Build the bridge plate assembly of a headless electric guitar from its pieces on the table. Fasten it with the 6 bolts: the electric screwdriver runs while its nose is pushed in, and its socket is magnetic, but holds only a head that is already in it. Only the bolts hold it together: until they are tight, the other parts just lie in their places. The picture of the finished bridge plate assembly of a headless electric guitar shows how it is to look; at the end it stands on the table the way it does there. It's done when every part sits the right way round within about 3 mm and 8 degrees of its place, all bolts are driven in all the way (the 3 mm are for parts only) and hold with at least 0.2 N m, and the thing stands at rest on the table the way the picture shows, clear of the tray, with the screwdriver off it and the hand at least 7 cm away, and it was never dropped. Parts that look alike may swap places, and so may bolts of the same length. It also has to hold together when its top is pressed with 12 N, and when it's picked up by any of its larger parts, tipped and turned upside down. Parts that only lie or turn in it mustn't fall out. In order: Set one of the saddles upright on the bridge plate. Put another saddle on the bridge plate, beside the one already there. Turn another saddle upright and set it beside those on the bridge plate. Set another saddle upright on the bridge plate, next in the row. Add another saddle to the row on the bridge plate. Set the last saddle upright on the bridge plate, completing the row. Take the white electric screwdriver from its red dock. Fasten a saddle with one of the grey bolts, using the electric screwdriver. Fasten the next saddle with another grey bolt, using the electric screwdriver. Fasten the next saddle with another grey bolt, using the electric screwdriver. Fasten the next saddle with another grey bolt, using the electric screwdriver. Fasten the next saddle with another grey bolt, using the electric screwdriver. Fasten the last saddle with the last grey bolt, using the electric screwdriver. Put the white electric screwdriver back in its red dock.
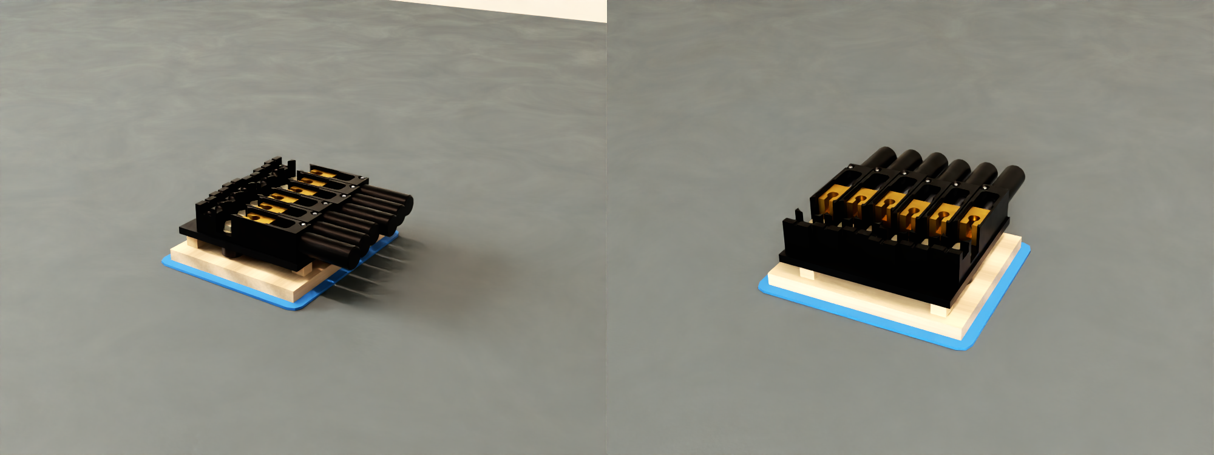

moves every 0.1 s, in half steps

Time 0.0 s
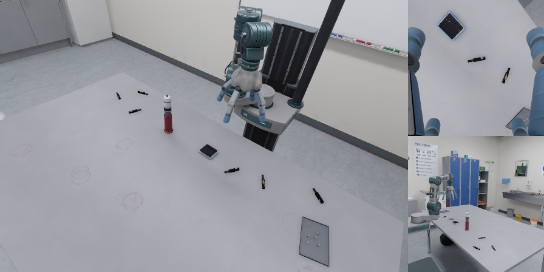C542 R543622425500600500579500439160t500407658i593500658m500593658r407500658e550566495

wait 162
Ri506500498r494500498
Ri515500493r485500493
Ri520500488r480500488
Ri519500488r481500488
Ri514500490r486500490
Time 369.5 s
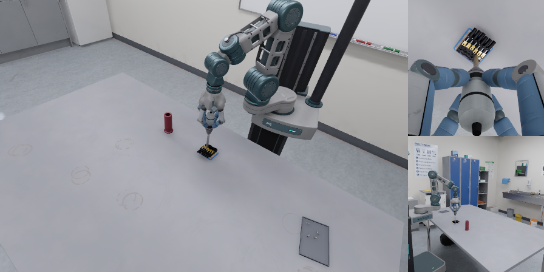C542 R518655442500600500429500570028t500476655i524500655m500523654r476500655e573551467

Ri465503476r534503477
Ri465503476r534503477
Ri465503476r534503477
Ri465503476r534503477
Ri465503476r534503477
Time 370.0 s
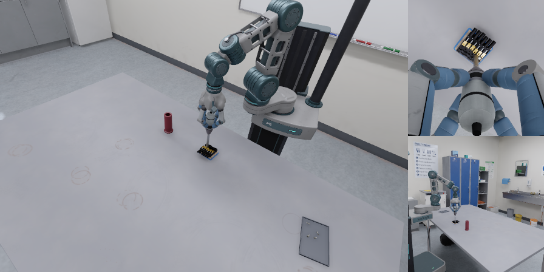C542 R518655442500600500429500570028t500476655i524500655m500523654r476500655e573551467

Ri465503476r534503477
Ri465503476r534503477
Ri465503476r534503477
Ri465503476r534503477
R500500500i465503476r534503477
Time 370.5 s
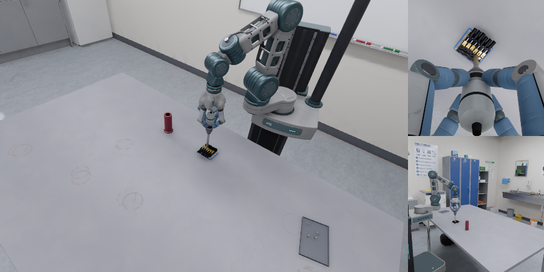C542 R518655442500600500429500570028t500476655i524500655m500523654r476500655e573551467

R500502500i465503476r534503477
R500506500i465503476r534503477
R500508500i465503476r534503477
Ri465503476r534503477
R501506501i465503476r534503477
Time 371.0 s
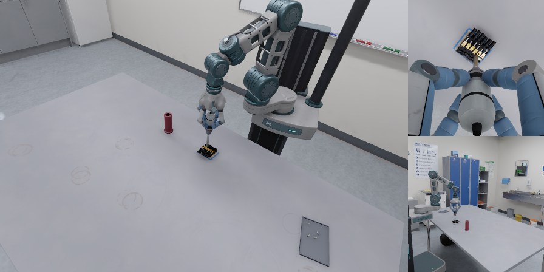C542 R518655442500600500429500570028t500476655i524500655m500523654r476500655e573551467

Ri465503476r534503477
Ri465503476r534503477
Ri465503476r534503477
Ri465503476r534503477
R500506500i465503476r534503477
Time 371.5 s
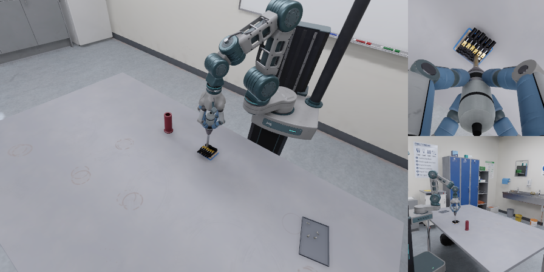C542 R518656442500600500429500570028t500476655i524500655m500523654r476500655e573551467

Ri465503476r534503477
Ri465503476r534503477
Ri465503476r534503477
Ri465503476r534503477
Ri465503476r534503477
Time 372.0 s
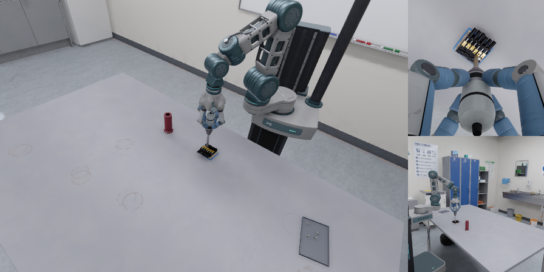C542 R518656442500600500429500570028t500476655i524500655m500523654r476500655e573551467

Ri465503476r534503477
Ri465503476r534503477
Ri465503476r534503477
R501506499i465503476r534503477
Ri465503476r534503477
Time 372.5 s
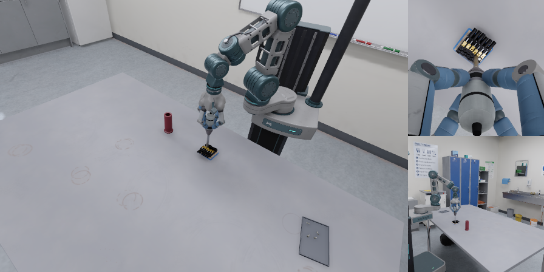C542 R518656441500600500429500570028t500476655i524500655m500523654r476500655e573551467

Ri465503476r534503477
Ri465503476r534503477
Ri465503476r534503477
Ri465503476r534503477
Ri465503476r534503477
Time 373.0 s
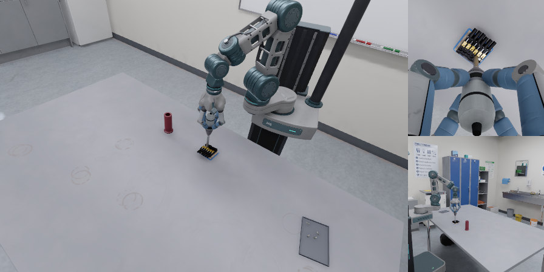C542 R518656441500600500429500570028t500476655i524500655m500523654r476500655e573551467

R500504503i465503476r534503477
Ri465503476r534503477
R500506500i465503476r534503477
Ri465503476r534503477
Ri465503476r534503477
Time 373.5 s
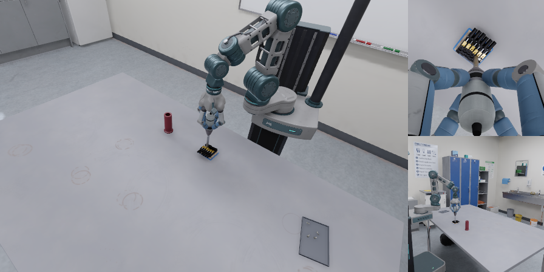C542 R518656442500600500429500570028t500476655i524500655m500524654r476500655e572551467

Ri465503476r534503477
Ri465503476r534503477
Ri465503476r534503477
Ri465503476r534503477
R500506500i465503476r534503477
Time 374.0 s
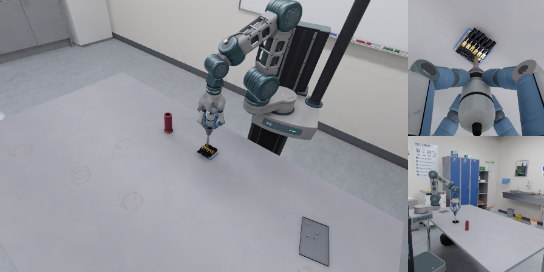C542 R518656442500600500429500570028t500476655i524500655m500524654r476500655e572551467

Ri465503476r534503477
Ri465503476r534503477
Ri465503476r534503477
Ri465503476r534503477
Ri465503476r534503477
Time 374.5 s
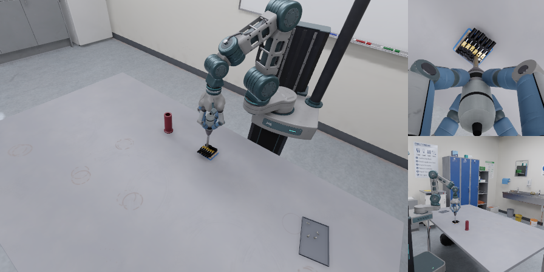C542 R518657442500600500429500570028t500476655i524500655m500524654r476500655e572551467

Ri465503476r534503477
Ri465503476r534503477
Ri465503476r534503477
Rt500518491i465503476r534503477
Ri465503476r534503477
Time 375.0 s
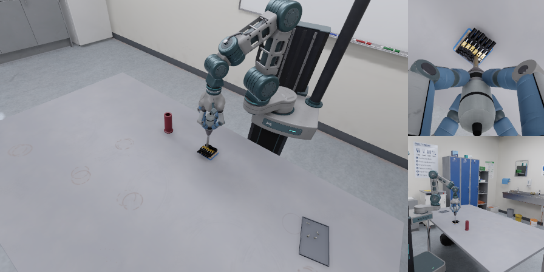C542 R518657442500600500429500570028t500476655i524500655m500523654r476500655e572551467

Ri465503476r534503477
Ri465503476r534503477
Ri465503476r534503477
Ri465503476r534503477
Ri465503476r534503477
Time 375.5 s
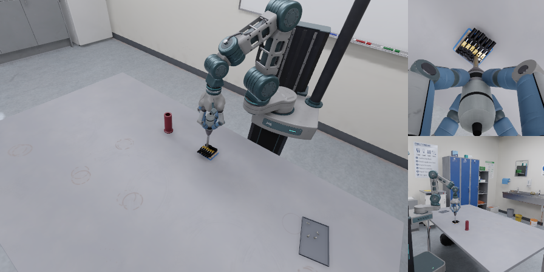C542 R518657442500600500429500570028t500476655i524500655m500523654r476500655e572551467

R501504501i465503476r534503477
R501502501i465503476r534503477
R500498500i465503476r534503477
R500498500i465503476r534503477
R500498500i465503476r534503477
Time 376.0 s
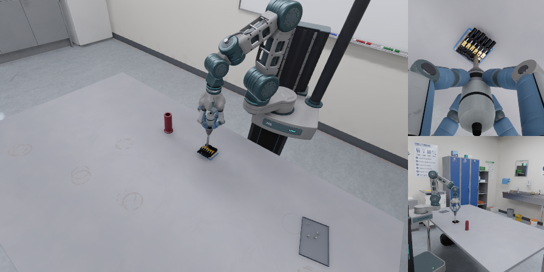C542 R518656442500600500429500570029t500476655i524500655m500524654r476500655e573551467

R501498499i465503476r534503477
Ri465503476r534503477
R500498500i465503476r534503477
R500496500i465503476r534503477
Ri465503476r534503477
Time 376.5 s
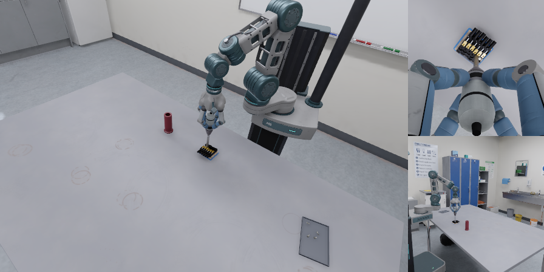C542 R518656442500600500429500570029t500476655i524500655m500524654r476500655e573551467

Ri465503476r534503477
R500494500i465503476r534503477
Ri465503476r534503477
R500494500i465503476r534503477
R501494501i465503476r534503477
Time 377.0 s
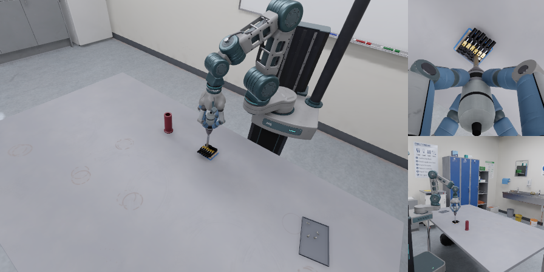C542 R518655441500600500429500570029t500476655i524500655m500524654r476500655e573551467

R500494500i465503476r534503477
R500494500i465503476r534503477
Ri465503476r534503477
Ri465503476r534503477
Ri465503476r534503477
Ri465503476r534503477
Ri465503476r534503477
Ri465503476r534503477
Ri465503476r534503477
Ri465503476r534503477
Ri465503476r534503477
Ri465503476r534503477
Ri465503476r534503477
Ri465503476r534503477
Ri465503476r534503477
Ri465503476r534503477
Ri465503476r534503477
Ri465503476r534503477
Ri465503476r534503477
Ri465503476r534503477
Ri465503476m500468480r534503477
Ri465503476r534503477
Ri465503476r534503477
Ri465503476r534503477
Ri465503476r535503477
Ri465503476r535503477
Ri465503476r534503477
Ri465503476r534503477
Ri465503476r535503477
Ri465503476r535503477
Ri465503476r535503477
Ri465503476r534503477
Ri465503476r535503477
Ri465503476r535503477
Ri465503476r535503477
Ri465503476r535503477
Ri465503476r535503477
Ri465503476r535503477
Ri465503476r535503477
Ri465503476r535503477
Ri465503476r535503477
Ri465503476r535503477
Ri465503476r535503477
Ri465503476r535503477
Ri465503476r535503477
Ri465503476r535503477
Ri465503476r535503477
Ri465503476r535503477
Ri465503476r535503477
Ri465503476r535503477
Ri465503476r535503477
Ri465503476r535503477
Ri465503476r535503477
Ri465503476r535503477
Ri465503476r535503477
Ri465503476r535503477
Ri465503476r535503477
Ri465503475r535503476
Ri465503475r535503476
Ri465503476r535503477
Ri465503476r535503477
Ri465503476r535503477
Ri465503475r535503476
Ri465503475r535503476
Ri465503475r535503476
Ri465503475r535503476
Ri465503475r535503476
Ri465503475r535503476
Ri465503475r535503476
Ri465503475r535503476
Ri465503475r535503476
Ri465503475r535503476
Ri465503475r535503476
Ri465503475r535503476
Ri465503475r535503476
Ri465503475r535503476
Ri465503475r535503476
Ri465503475r535503476
Ri465503475r535503476
Ri465503475r535503476
R500490500i465503475r535503476
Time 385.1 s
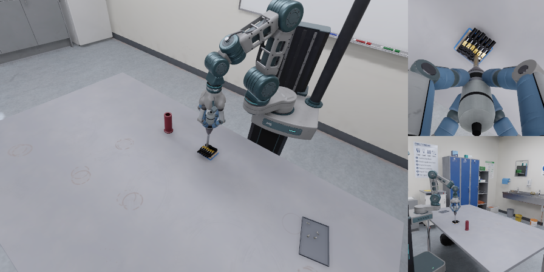C542 R518654441500600500429500570029t500476655i524500655m500524654r476500655e574551467

R504478498500498500500i465503475r535503476
R518470481500482500500i465503475r535503476
R537466460500462500500i465503475r535503476
R551472441500446500500i465503475r535503476
R561482431500438500500i465503475r535503476
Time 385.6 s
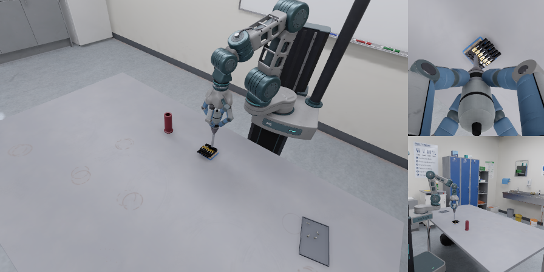C542 R525648434499600500414500551029t500476655i524500655m500524654r476500655e580552469

R565488429500434497500i465503475r535503476
R565488429500434497500i465503475r535503476
R564488431500434500500i465503475r535503476
R562488429500434500500i465503475r535503476
R562490429499436499500i465503475r535503476
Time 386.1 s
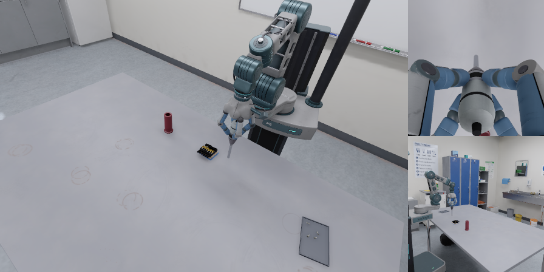C542 R541645417500600500400500498029t500476655i524500655m500524654r476500655e583552468

R564492431499436499500i465503475r535503476
R565490429499434499500i465503475r535503476
R565492429500434500500i465503475r535503476
R564496428500434500500i465503475r535503476
R565498429499434499500i465503475r535503476
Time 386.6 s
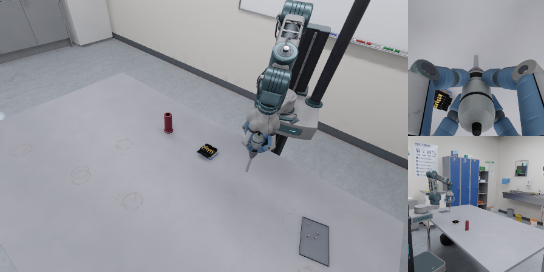C542 R558643398500600500420500440029t500476655i524500655m500524654r476500655e581551459

R565498429499434499500i465503475r535503476
R564500428499436499500i465503475r535503476
R564504428500436500500i465503475r535503476
R564506428500434500500i465503475r535503476
R562508429499434499500i465503475r535503476
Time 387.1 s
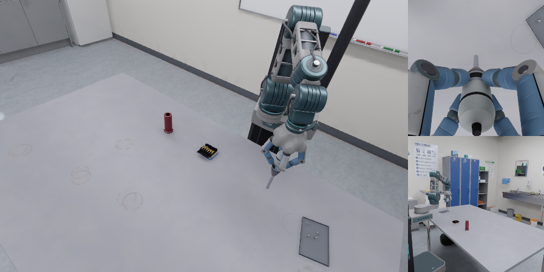C542 R577644377500600501475501403028t500476655i524500655m500523654r476500655e583551443

R564510431499434499500i465503475r535503476
R564510431499436499500i465503475r535503476
R565512429497436500500i465503475r535503476
R562512429497436500500i465503475r535503476
R562512432500434500500i465503475r535503476
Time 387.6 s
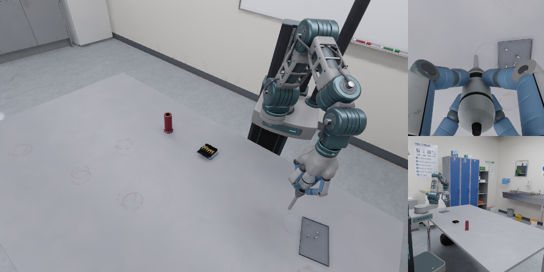C542 R592648360500600500530500405028t500476655i524500655m500523654r476500655e589556424

R562512432500434500500i465503475r535503476
R562512429497436500500i465503475r535503476
R558512434497440500500i465503475r535503476
R554510441499444499500i465503475r535503476
R541506456499458499500i465503475r535503476
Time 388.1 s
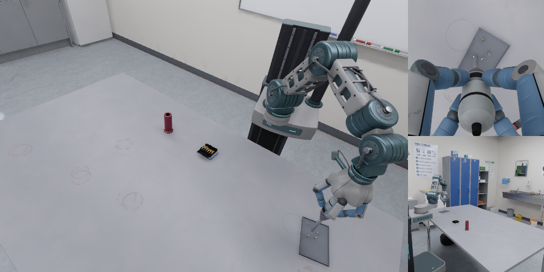C542 R610652340500600501581500441028t500476655i524500655m500523654r476500655e598565407

R527504471497472500500i465503475r535503476
R512500487497486500500i465503475r535503476
R504498496i465503475r535503476
Ri465503475r535503476
Ri465503475r535503476
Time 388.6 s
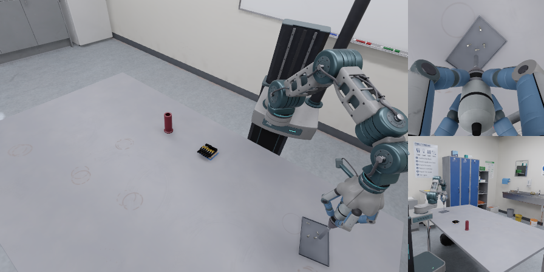C542 R614653336500600500588500453028t500476655i524500655m500523654r476500655e600567404

Ri465503475r535503476
Ri465503475r535503476
Ri465503475r535503476
Ri465503475r535503476
Ri465503475r535503476
Ri465503475r535503476
Ri465503475r535503476
Ri465503475r535503476
Ri465503475r535503476
Ri465503475r535503476
Ri465503475r535503476
Ri465503475r535503476
Ri465503475r535503476
Ri465503475r535503476
Ri465503475r535503476
Ri465503475r535503476
Ri465503475r535503476
Ri465503475r535503476
Ri465503475r535503476
Ri465503475r535503476
Ri465503475r535503476
Ri465503475r535503476
Ri465503475r535503476
Ri465503475r535503476
Ri465503475r535503476
Ri465503475r535503476
Ri465503475r535503476
Ri465503475r535503476
Ri465503475r535503476
Ri465503475r535503476
Ri465503475r535503476
Ri465503475r535503476
Ri465503475r535503476
R499506507i465503475r535503476
R496516516i465503475r535503476
R495520514i465503475r535503476
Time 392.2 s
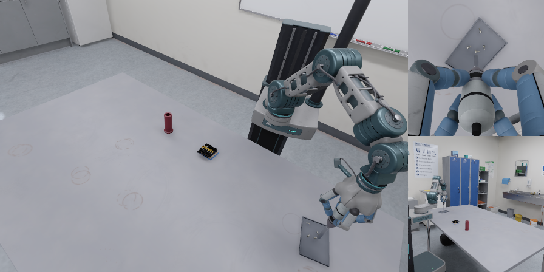C542 R614654337500600500588500453028t500476655i524500655m500523654r476500655e600567405

R496518507i465503475r535503476
R499514501i465503475r535503476
R499510501i465503475r535503476
R500506497500514500500i465503475r535503476
R501502487500534500500i464503475r535503476
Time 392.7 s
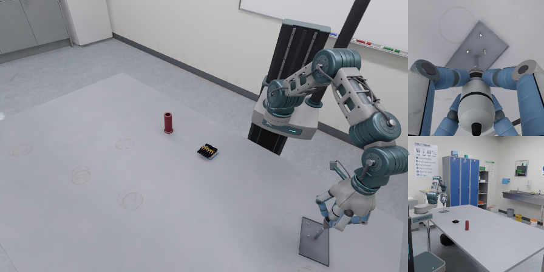C542 R613658338500600500586500449028t500476655i524500655m500523654r476500655e600567404

R502502477500554500500i465503475r535503476
R502502472500570500500i465503476r535503476
R500502470500578500500i465503476r535503476
R501502466500578500500i465503476r535503476
R501502466500578500500i465503476r535503476
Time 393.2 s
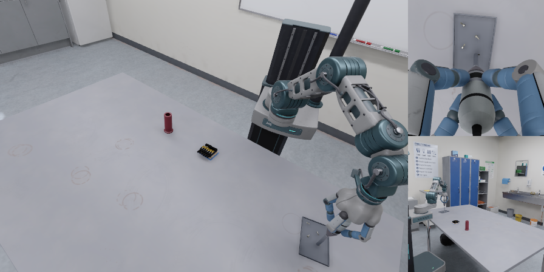C542 R613658332500600501547500412028t500476655i524500655m500524654r476500655e603571398

R501502466499580499500i465503476r535503476
R503502467497580500500t500517492i465503476r535503476
R501502466499578501500i465503476r535503476
R503502470500564500500i465503476r535503476
R502502472499546499500i465503476r535503476
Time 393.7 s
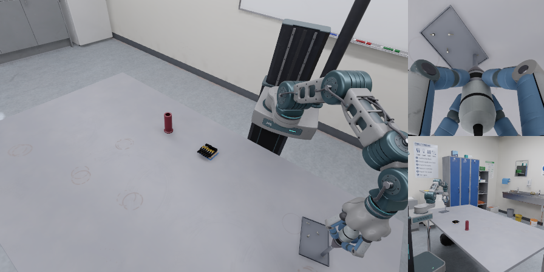C542 R614658323500600501472501404028t500476655i524500655m500524655r476500655e606578392

R502500477497526500500i465503476r535503476
R502500483i465503476r535503476
R502500489i465503476r535503476
R501498493i465503476r535503476
Ri465503476r535503476
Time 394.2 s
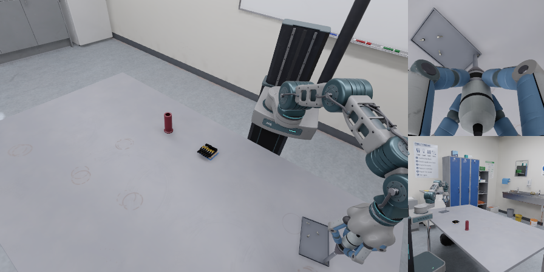C542 R614658319500600500461500408028t500476655i524500655m500524655r476500655e607582389

R500496497i465503476r535503476
R499492501499500499500i465503476r535503476
R495486506497500497500i465503476r535503476
R481486518490500491500i465503476r535503476
R466492531481500482500i465503476r535503476
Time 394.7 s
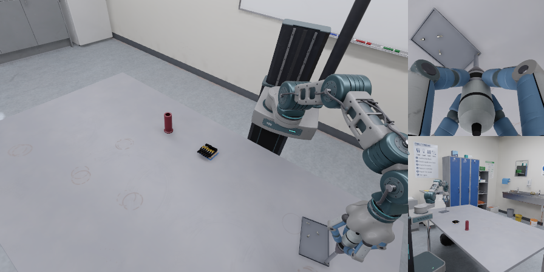C542 R613657320503600497461498408028t500476655i524500655m500523654r476500655e604577392

R457500544476500475500i465503476r535503476e421432568
R457504547476500473500i465503476r535503476
R458508546475500471500i465503476r535503476
R461512543475498471500i465503476r535503476
R461516543476498473500i465503476r535503476
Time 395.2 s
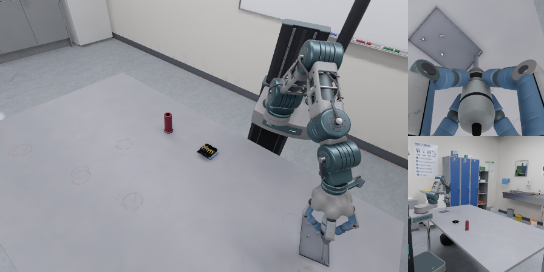C542 R603659330526593475459487410028t500476655i524500655m500523654r476500655e586564409

R461518540476500473500i465503476r535503476
R463522540473500473500i465503476r535503476
R462524538473500473500i465503476r535503476
R463528537476500473500i465503476r535503476
R466530534476498473500i465503476r535503476
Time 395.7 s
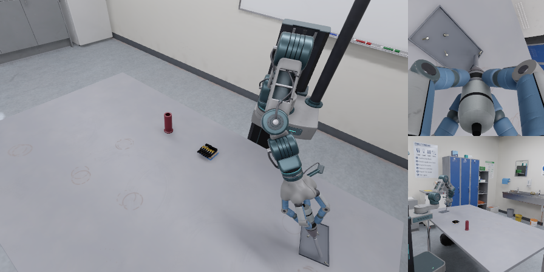C542 R595664339545578457455478413028t500476655i524500655m500523654r476500655e568564415

R469534534475498474500i465503476r535503476
R467536532473500473500i465503476r535503476
R471536528475500474500i465503476r535503476
R476536526476500475500i465503476r535503476
R482528519482500481500i465503476r535503476
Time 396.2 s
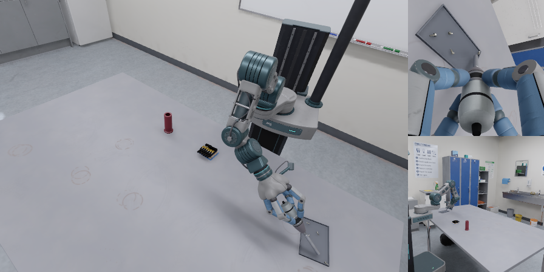C542 R587674347562552441449469420028t500476655i524500655m500523654r476500655e545580412

R486518512488502486500i465503476r535503476
R493508507i465503476r535503476
R499502504497500497500i465503476r535503476
Ri465503476r535503476
R500498500i465503476r535503476
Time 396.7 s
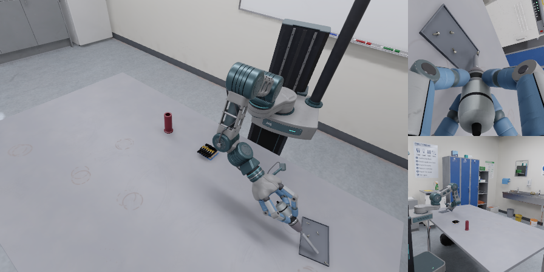C542 R585676348564544438446468422028t500476655i524500655m500523654r476500655e539587411

Ri465503476r535503476
Ri465503476r535503476
Ri465503476r535503476
Ri465503476r535503476
Ri465503476r535503476
Ri465503476r535503476
Ri465503476r535503476
Ri465503476r535503476
Ri465503476r535503476
Ri465503476r535503476
Ri465503476r535503476
Ri465503476r535503476
Ri465503476r535503476
Ri465503476r535503475
Ri465503476r535503475
Ri465503476r535503475
Ri465503476r535503475
Ri465503476r535503475
Ri465503476r535503475
Ri465503476r535503475
Ri465503476r535503475
Ri465503476r535503475
Ri465503476r535503475
Ri465503476r535503475
Ri465503476r535503475
R503490497508502500500i465503476r535503475
R507480493518506501500i465503476r536503475
R515470487528512502500i465503476r536503475
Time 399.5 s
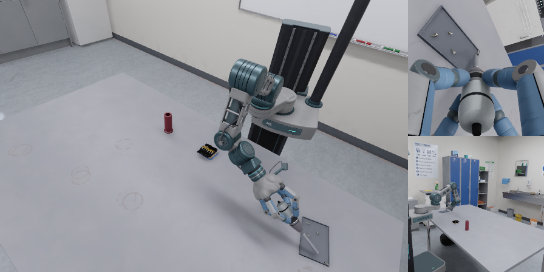C542 R586675348563548439445473421028t500476655i524500655m500523654r476500655e542583412

R520462481538518503500i465503476r536503475
R525458476544522502500i465503476r536503475
R527458473543522504500i465503476r536503475
R527460471541524505500i465503476r536503475
R527462471540526507500i465503476r536503475
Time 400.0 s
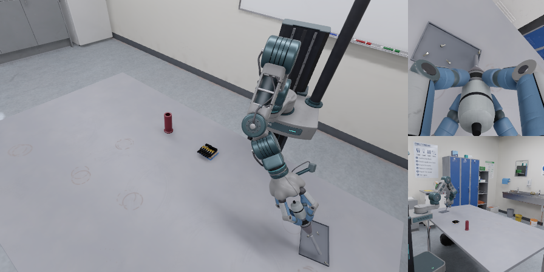C542 R591666343553569450433498426028t500476655i524500655m500523654r476500655e564565415

R530464470540530507500i465503476r536503475
R528464469539530508500i465503476r536503475
R530468468536530511500i465503476r536503475
R534470466534532513500i465503476r536503475
R537472466534534513500i465503476r536503475
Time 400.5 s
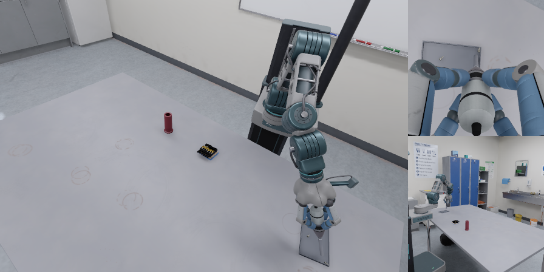C542 R599658334533589469413515452028t500476655i524500655m500523654r476500655e582561413

R535474465533534514500i465503476r536503475
R534478463529534516500i465503476r536503475
R534482463528534517500i465503476r536503475
R537484463529536519500i465503476r536503475
R537488463528536520500i465503476r536503475
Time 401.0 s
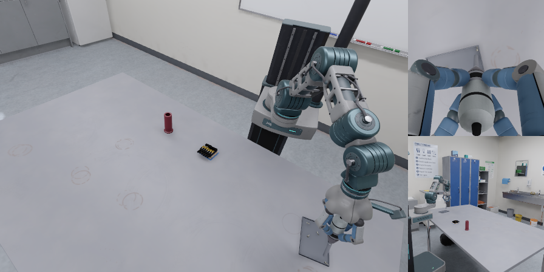C542 R608652325512599489401511487028t500476655i524500655m500523654r476500655e597567401

R533492468521530519500i465503476r536503475
R526494475513524515500i465503476r536503475
R515496487507514510500i465503476r536503475
Ri465503476r536503475
Ri465503476r536503475
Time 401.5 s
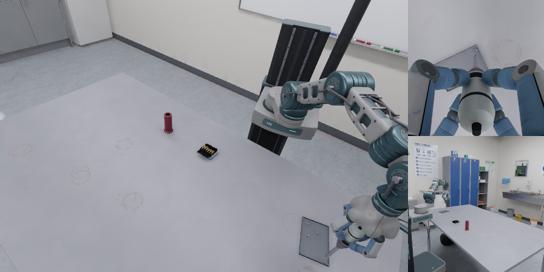C542 R613651320500600500400500505028t500476655i524500655m500523654r476500655e608577392

Ri465503476r536503475
Ri465503476r536503475
Ri465503476r536503475
Ri465503476r536503475
Ri465503477r536503475
Ri465503477r536503475
Ri465503476r536503475
Ri465503476r536503475
Ri465503476r536503475
Ri465503476r536503475
Ri465503476r536503475
Ri465503476r536503475
Ri465503476r536503475
Ri465503476r536503475
Ri465503476r536503475
Ri465503476r536503475
Ri465503476r536503475
Ri465503476r536503475
Ri465503476r536503475
Ri465503476r536503475
Ri465503477r536503475
Ri465503477r536503475
Ri465503476r536503475
Ri465503476r536503475
Ri465503476r536503475
Ri465503477r536503475
Ri465503477r536503475
R496498504497496497500i465503477r536503475
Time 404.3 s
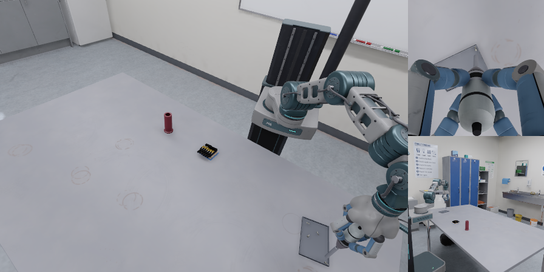C542 R613651320500600500400500505028t500476655i524500655m500523654r476500655e608577392

R491498510494492495500i465503476r536503475
R481500518488484489500i465503476r536503475
R473502527484474485500i465503477r536503475
R466506534478468483500i465503477r536503475
R465508538475466480500i465503477r536503475
